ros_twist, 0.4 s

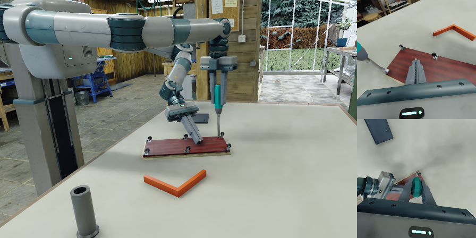R 707 36 923, 0 0 -100, 96 -28 0, 28. L 647 -53 792, 61 -51 -61, -64 -77 0, 2. Base. Camera 882 -897 1156, -33 89 -30, 94 33 -5

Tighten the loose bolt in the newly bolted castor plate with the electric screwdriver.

right_twist: {linear: {x: 0.003, y: 0.001, z: -0.006}, angular: {x: 0.00, y: 0.00, z: 0.00}}
right_gripper: {position: 0.000}
left_twist: {linear: {x: 0.000, y: 0.000, z: 0.000}, angular: {x: 0.00, y: 0.00, z: 0.00}}
left_gripper: {position: 0.000}
cmd_vel: {linear: {x: 0.000, y: 0.000}, angular: {z: 0.000}}
